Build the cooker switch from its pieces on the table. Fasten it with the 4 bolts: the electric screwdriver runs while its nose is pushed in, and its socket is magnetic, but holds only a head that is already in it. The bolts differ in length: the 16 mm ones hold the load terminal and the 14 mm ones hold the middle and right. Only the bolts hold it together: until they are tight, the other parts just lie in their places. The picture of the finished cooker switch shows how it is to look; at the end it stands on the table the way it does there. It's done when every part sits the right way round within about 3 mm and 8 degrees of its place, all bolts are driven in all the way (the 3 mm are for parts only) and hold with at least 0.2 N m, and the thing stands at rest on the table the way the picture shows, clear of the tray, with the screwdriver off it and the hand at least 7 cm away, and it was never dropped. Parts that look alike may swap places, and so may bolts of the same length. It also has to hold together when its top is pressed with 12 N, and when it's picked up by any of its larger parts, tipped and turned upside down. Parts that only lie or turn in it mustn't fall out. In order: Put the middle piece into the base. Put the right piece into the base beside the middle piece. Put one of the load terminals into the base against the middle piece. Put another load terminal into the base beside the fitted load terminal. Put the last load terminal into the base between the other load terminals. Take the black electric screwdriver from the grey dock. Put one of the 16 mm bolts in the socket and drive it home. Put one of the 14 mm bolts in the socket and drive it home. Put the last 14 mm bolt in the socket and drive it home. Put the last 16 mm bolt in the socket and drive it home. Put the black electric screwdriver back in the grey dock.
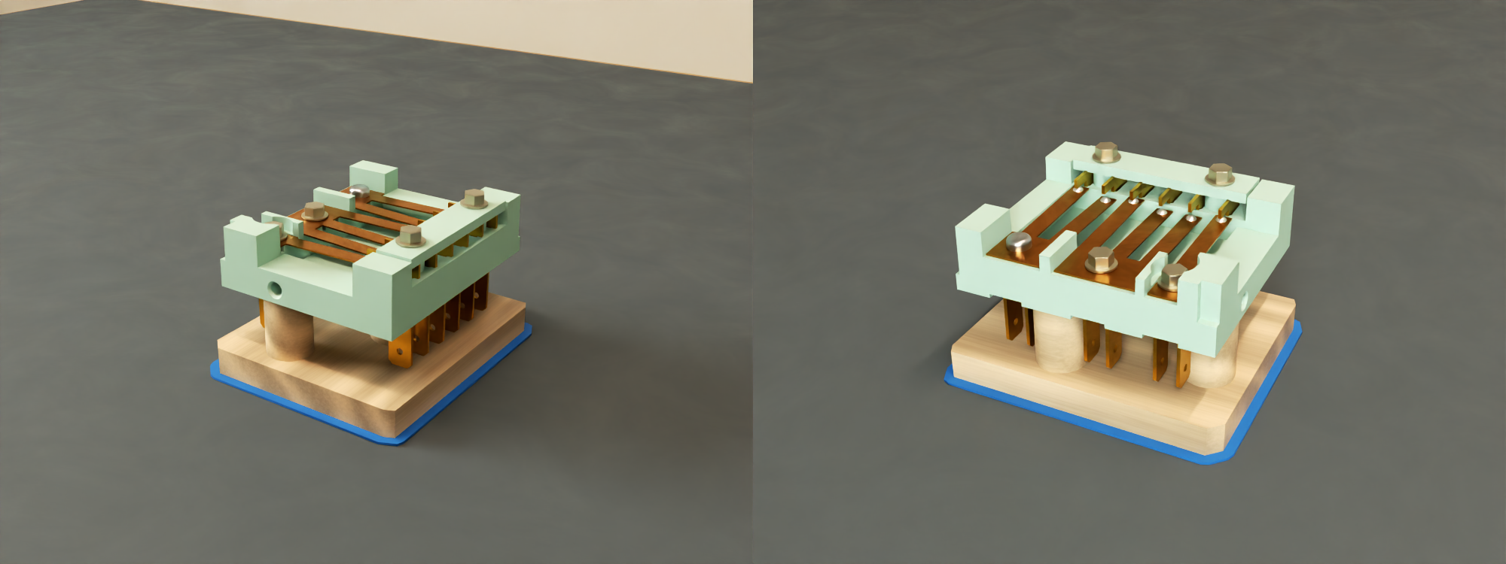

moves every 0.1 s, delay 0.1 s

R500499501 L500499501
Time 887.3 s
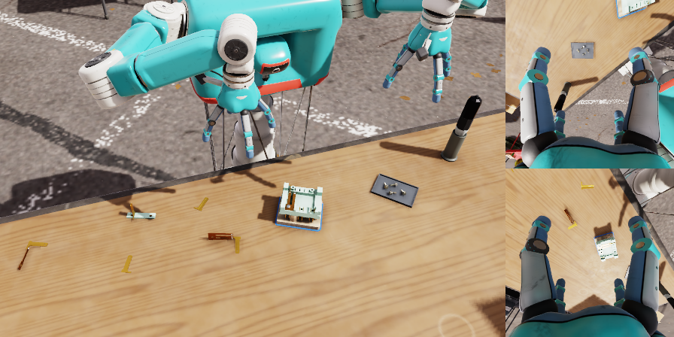C547 R496655427500600500595500531126t500427623i572500623m500572623r428500623e430631437 L592638452500600500405500470126t500573623i573500623m500427623r427500623e629617506

hold
hold
hold
hold
hold
hold
hold
L499498501
hold
R499498501
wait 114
Rt500502500i498500500m500498500r502500500
Rt500511500i489500500m500489500r511500500
Rt500512500i488500500m500488500r512500500
Rt500511499i489500499m500489499r511500499
Rt500507499i490500499m500490499r510500499
Rt500506500i489500500m500489500r511500500
Rt500505500i488500500m500488500r512500500
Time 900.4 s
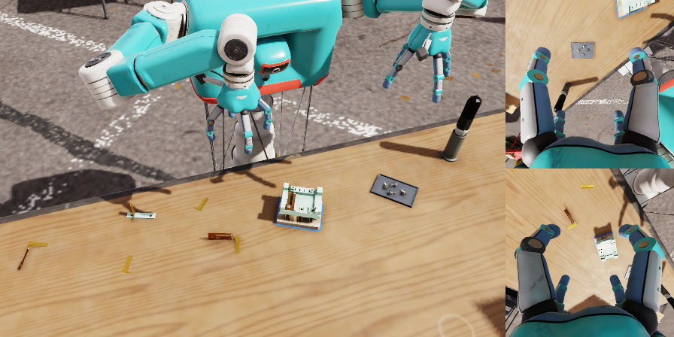C547 R496655427500600500595500531105t500441623i559500623m500559623r441500623e430631437 L592638452500600500405500470126t500573623i573500623m500427623r427500623e629617506

Rt500505500i488500500m500488500r512500500
Rt500506500i488500500m500488500r512500500
Rt500508500i488500500m500488500r512500500
Rt500509500i488500500m500488500r512500500
Rt500509500i488500500m500488500r512500500
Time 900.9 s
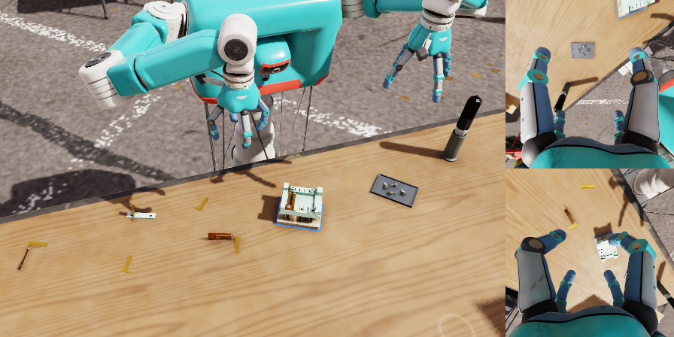C547 R496655427500600500595500531077t500450623i541500623m500541623r459500623e430631437 L592638452500600500405500470126t500573623i573500623m500427623r427500623e629617506

Rt500510500i488500500m500488500r512500500
Rt500512500i488500500m500488500r512500500
Rt500512500i488500500m500488500r512500500
Rt500512500i489500500m500489500r511500500
Rt500512500i494500500m500494500r506500500
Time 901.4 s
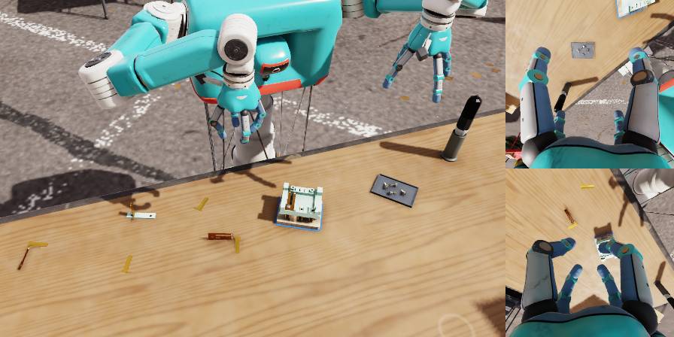C547 R496655427500600500595500531044t500466623i524500623m500524623r476500623e430631437 L592638452500600500405500470126t500573623i573500623m500427623r427500623e629617506

Rt500512500i496500500m500496500r504500500
Rt500502499i495500498m500495498r505500498
Rt500507496i485500493m500485493r515500493
Rt500513493i477500487m500477487r523500487
Rt500517492i477500486m500477486r523500486
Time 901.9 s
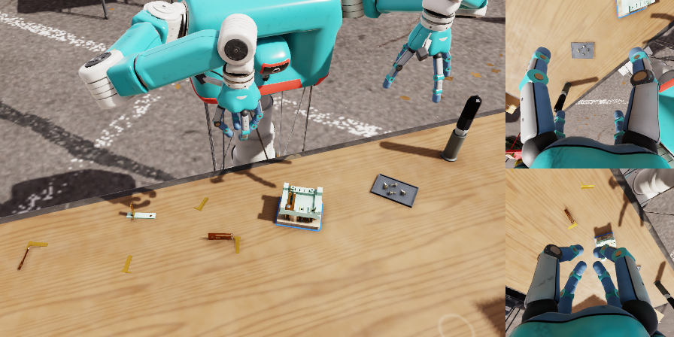C547 R496655427500600500595500531022t500479622i514500622m500514622r486500622e430631437 L592638452500600500405500470126t500573623i573500623m500427623r427500623e629617506

Rt500511495i485500490m500484490r515500490
Rt500503499i490500494m500488493r510500494
Rt500500501i493500496m500491495r507500496
Rt500498502i496500498m500494497r504500498
R500499501t500493505i511500505m500510504r489500505
R499503499500499500500i511500505r489500505
R496509497500497500500e493501501
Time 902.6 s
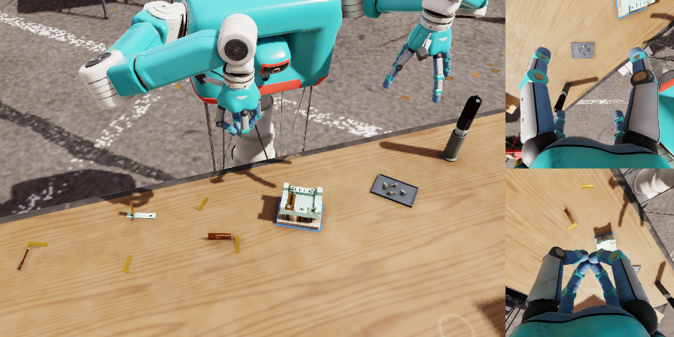C547 R496655427500600500595500531011t500486621i509500620m500510620r491500620e430631437 L592638452500600500405500470126t500573623i573500623m500427623r427500623e629617506

R492519494500495500500m500504502e486499503
R489528491501493500500e482499504
R487535488502491500500e481500505
R485539486501489499500 L500498501
R483542487501489499500
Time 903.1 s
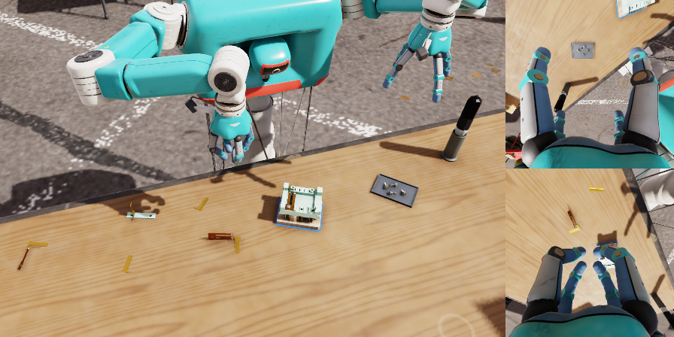C547 R491670422500600502590499543020t500483623i516500623m500517623r484500623e423630439 L592639452500600500405500470126t500573623i573500623m500427623r427500623e629617506

R484542487501488499500
R485543486501488500500
R485544485501489500500
R486543485501489499500e494518502
R486541485501490499500
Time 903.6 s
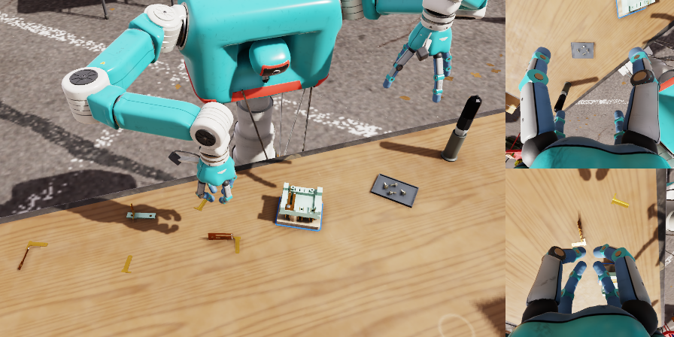C547 R483695413500600505579497562020t500483623i516500623m500517623r484500623e416643440 L592638452500600500405500470126t500573623i573500623m500427623r427500623e628618506

R488536488501491500500
R490531493501493500500
R494521496500496499500
R497511499
R499504500
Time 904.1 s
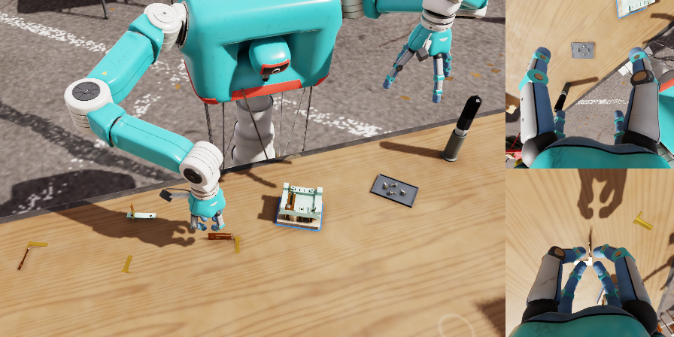C547 R478712408501600507570495571020t500483623i516500623m500517623r484500623e415651441 L592639452500600500405500470126t500573623i573500623m500427623r427500623e629617506

hold
R500499501
hold
hold
hold
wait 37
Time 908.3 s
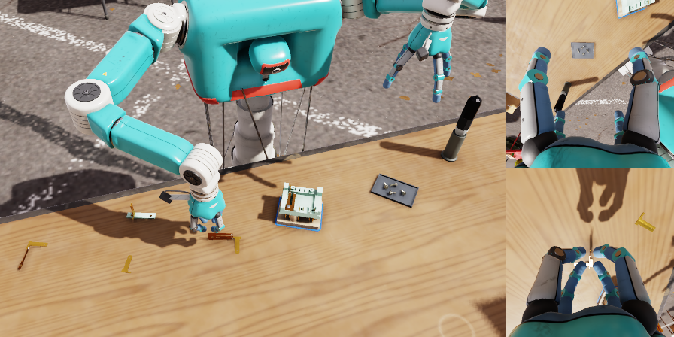C547 R477713408501600506570495571020t500483623i516500623m500517623r484500623e415651441 L592638452500600500405500470126t500573623i573500623m500427623r427500623e629617506

hold
R500501501
R500506502500499500500
R500513502
R500518502
R500518502500500501500
R501514502
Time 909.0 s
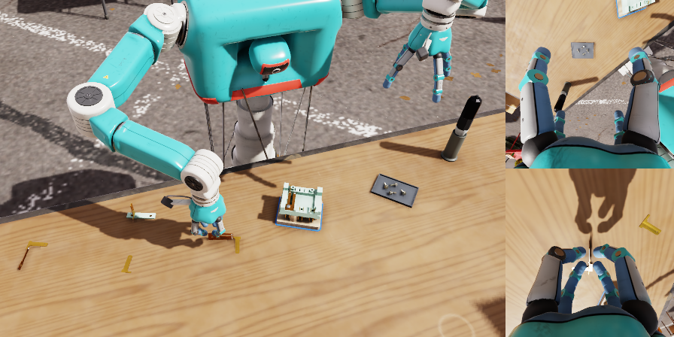C547 R478718409501600507569495572020t500483623i516500623m500517623r484500623e415654441 L592638452500600500405500470126t500573623i573500623m500427623r427500623e629617506

R501510501
R500505501
R500501501
R500499501
Rt500503500i496500500m500496500r504500500
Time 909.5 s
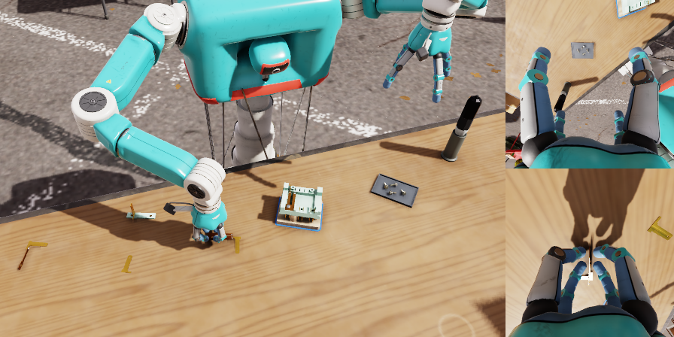C547 R478724409500600507569495572020t500483623i516500623m500517623r484500623e416657441 L592638452500600500405500470126t500573623i573500623m500427623r427500623e629617506

Rt500504500i495500500m500495500r505500500
Rt500504500m500495500
Rt500504500i495500500m500495500r505500500
Rt500504500i495500500m500495500r505500500
Rt500504500i495500500m500494500r505500500
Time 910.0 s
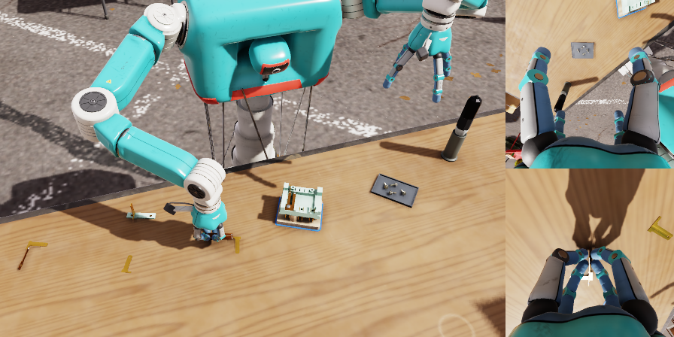C547 R478724409500600507569495572010t500488623i511500623m500511623r489500623e416657441 L592638452500600500405500470126t500573623i573500623m500427623r427500623e629617506

Rt500504501i494500500m500494500r506500500
Rt500504501i494500500m500494500r504500500
Rt500503500i498500499m500499499r501500499
R500497500t500509494i485500490m500485490r515500490
R500496500t500517487i474500479m500473479r527500479
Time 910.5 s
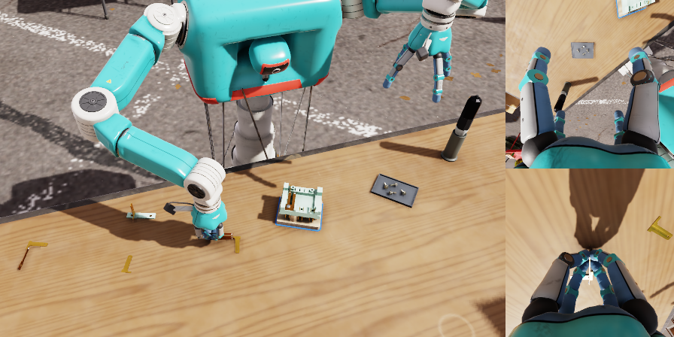C547 R478724409500600507569495572003t500492624i508500625m500508625r492500624e416657441 L592638452500600500405500470126t500573623i573500623m500427623r427500623e629617506

R499492501t500522482i467500471m500466470r533500471
R499487502
R500484501t500520485i469500473m500468472r531500474
R500484501
R500489501r531500473
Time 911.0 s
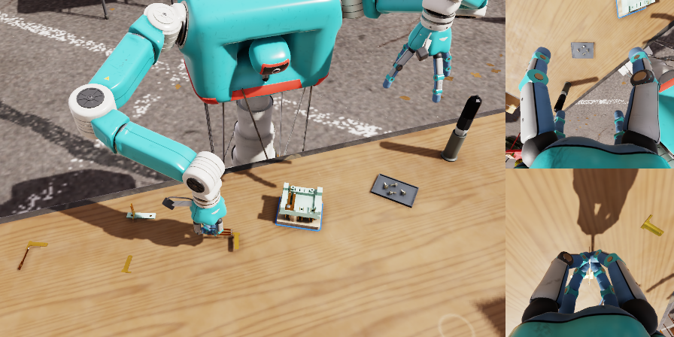C547 R478718409500600506570496572000t500494622i506500623m500506623r494500622e416655441 L592638452500600500405500470126t500573623i573500623m500427623r427500623e629617506

hold
hold
hold
hold
Ri470500474m500468471
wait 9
Rm500467470
hold
hold
Rt500519486
Ri470500475
hold
hold
hold
hold
hold
hold
Rm501467469
hold
hold
Rm501467469
Rm501467469
Rm501467469
R502497502501500499500m501467469 L497500500499500500500t500492500i492500500m500508500r508500500
R504493503503501498500 L492503499498500501500t500488500i488500500m500512500r512500500e501495503
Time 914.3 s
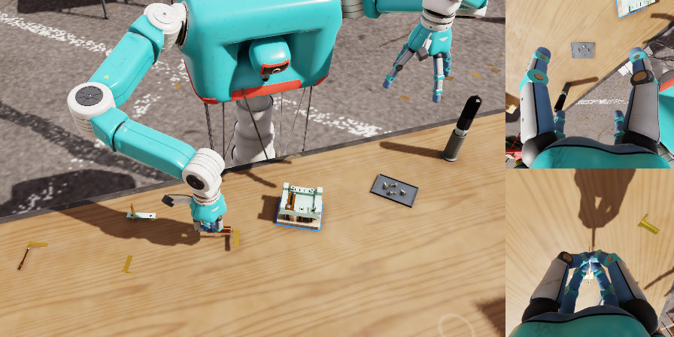C547 R478717409500600507569495572000t500494622i506500623m500506623r494500622e416653441 L592639452500600500405500470126t500573623i573500623m500427623r427500623e629617506

R508487505507502497500 L485508497495499502500t500489500i489500500m500511500r511500500e501492505
R513480509512503495500m501467468 L476514495492499503500t500491499i489500499m500511499r511500499e501494505
R517475512516505494500m501466468 L467520493490499504500t500494500i489500500m500511500r511500500
R522470513519506493500i471501476m501467469 L460523492488498505500t500495500i489500500m500511500r511500500
R525467515522506492500m501467469 L455527491487498506500t500495500i488500500m500512500r512500500
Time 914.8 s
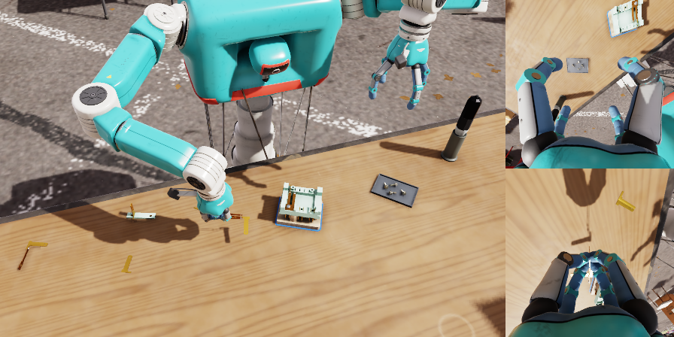C547 R485707414509596527573475564000t500494622i506500623m500505623r494500622e419653440 L579646449496599487405491469098t500557623i554500623m500446623r446500623e629615507

R526468516523506493500m501467469 L454527492486498507500t500494500i488500500m500512500r512500500
R524470515522505494500i471501476 L453527492486499507500t500492500i488500500m500512500r512500500
R521473513519504494500t500518487i471501476 L454527491486499506500t500491500i488500500m500512500r512500500
R516479511515504495500i471501476 L453527490487498506500t500491500i488500500m500512500r512500500
R510485508511503497500i471501476m501467468 L453528490487498507500t500492500i488500500m500512500r512500500
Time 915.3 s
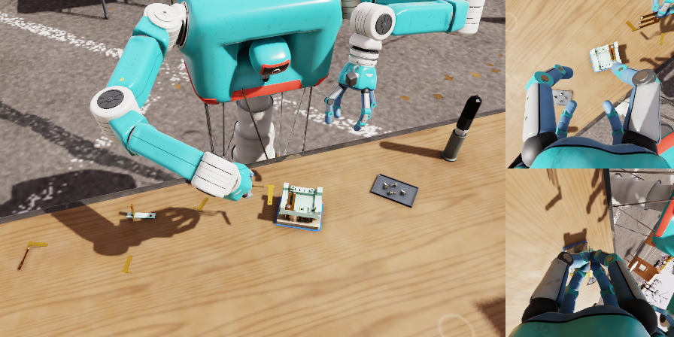C547 R498691422524576560573445541000t500494622i506500623m500505622r494500622e430653437 L554662443485591462408473470071t500546623i538500623m500462623r462500623e625624499

R506491505506501499500i471501476m501467468 L454527491486499507500t500488500i488500500m500512500r512500500
R503495503502500499500i471501476m501467468 L456527492486499507500t500488500i487500500m500513500r513500500
Ri471501476m501467468 L459526492487498506500t500488500i494500500m500506500r506500500
Ri471501476m501467468 L462523493489499505500t500487500i494500500m500506500r506500500
R499499500500500500500i471501476m501467468 L470517495491499505500t500490500i498500500m500502500r502500500e480517489
